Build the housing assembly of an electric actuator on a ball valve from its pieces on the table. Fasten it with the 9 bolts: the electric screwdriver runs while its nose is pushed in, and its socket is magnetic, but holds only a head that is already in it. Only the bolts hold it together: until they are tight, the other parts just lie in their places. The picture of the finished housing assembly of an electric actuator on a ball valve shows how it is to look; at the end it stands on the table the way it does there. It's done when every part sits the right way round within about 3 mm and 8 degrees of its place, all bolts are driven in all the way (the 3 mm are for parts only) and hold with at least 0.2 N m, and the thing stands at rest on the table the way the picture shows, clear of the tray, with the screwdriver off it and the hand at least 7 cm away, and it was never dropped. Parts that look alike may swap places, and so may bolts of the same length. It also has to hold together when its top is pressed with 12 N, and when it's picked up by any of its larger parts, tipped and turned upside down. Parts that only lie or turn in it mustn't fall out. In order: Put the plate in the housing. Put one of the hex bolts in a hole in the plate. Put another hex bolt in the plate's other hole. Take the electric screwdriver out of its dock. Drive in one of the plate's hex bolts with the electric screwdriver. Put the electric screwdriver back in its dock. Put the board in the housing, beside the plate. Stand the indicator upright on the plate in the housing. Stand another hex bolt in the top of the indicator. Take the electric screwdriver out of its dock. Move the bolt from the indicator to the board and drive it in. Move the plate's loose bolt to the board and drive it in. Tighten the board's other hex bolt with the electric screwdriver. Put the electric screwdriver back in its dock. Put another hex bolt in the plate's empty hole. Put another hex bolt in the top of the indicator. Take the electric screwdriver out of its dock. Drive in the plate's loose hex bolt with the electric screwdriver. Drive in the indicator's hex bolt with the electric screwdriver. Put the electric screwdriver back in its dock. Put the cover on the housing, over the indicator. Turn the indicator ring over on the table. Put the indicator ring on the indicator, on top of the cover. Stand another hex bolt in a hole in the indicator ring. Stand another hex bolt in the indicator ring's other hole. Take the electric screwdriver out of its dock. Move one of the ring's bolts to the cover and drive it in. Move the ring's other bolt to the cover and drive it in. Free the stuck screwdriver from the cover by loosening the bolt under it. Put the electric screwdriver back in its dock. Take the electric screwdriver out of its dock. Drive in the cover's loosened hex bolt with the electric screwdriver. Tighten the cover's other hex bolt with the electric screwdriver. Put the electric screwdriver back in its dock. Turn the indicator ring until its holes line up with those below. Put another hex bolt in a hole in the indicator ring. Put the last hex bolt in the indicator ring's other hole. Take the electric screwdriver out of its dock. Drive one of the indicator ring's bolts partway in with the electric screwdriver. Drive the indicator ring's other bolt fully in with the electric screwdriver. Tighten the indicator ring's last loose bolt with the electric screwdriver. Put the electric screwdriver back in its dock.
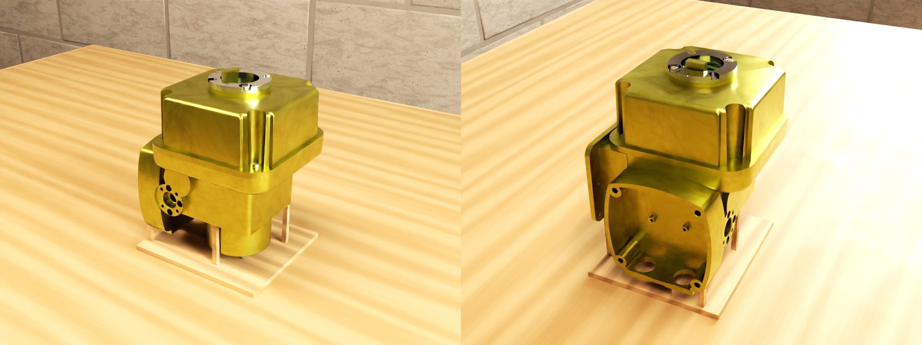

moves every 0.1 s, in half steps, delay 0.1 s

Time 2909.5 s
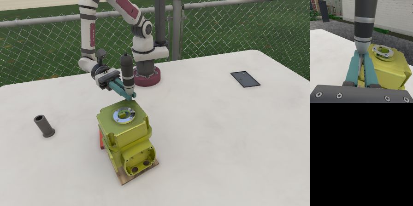C541 R479588359571516431430499428010

hold
hold
hold
hold
hold
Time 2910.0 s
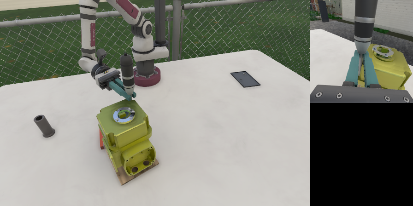C541 R479588359571516431430499428010

hold
hold
hold
hold
hold
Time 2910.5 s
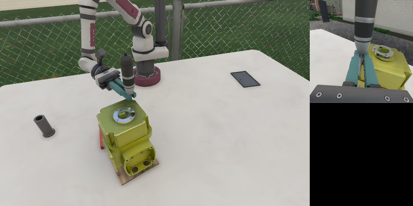C541 R479588359571516431430499428009

hold
hold
hold
hold
hold
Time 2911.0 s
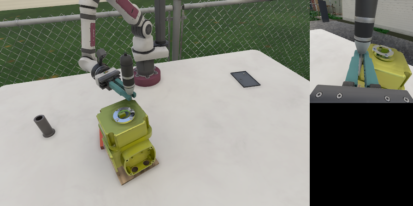C541 R479588359571516431430499428009

hold
hold
hold
hold
hold
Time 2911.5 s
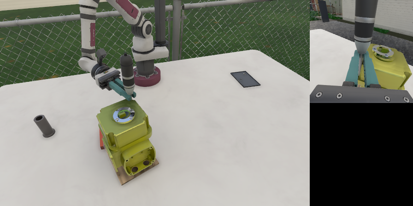C541 R479588359571516431430500428009

hold
hold
hold
hold
hold
